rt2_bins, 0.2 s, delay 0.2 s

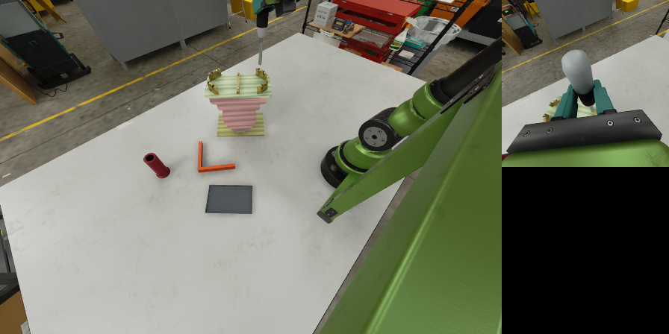R 416 17 1136, 81 -29 -51, -34 -94 -1, 32. Camera 28 452 1291, 36 -36 -86, -71 -71 0

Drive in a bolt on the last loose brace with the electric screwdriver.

0 128 127 126 128 128 128 194
